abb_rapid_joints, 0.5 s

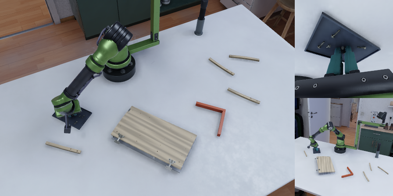R joints 9 47 -53 112 5 64 98, 161 -288 20, -41 6 -91, -14 -99 0, 11. Camera 854 -260 967, -53 26 -81, 45 90 0
MoveAbsJ [9.0,47.2,-52.8,112.5,4.5,64.3,98.1], vmax, fine, tool0;
g_MoveTo 11.1;

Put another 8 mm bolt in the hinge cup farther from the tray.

MoveAbsJ [16.3,35.4,-48.8,123.0,19.4,47.5,89.4], vmax, fine, tool0;
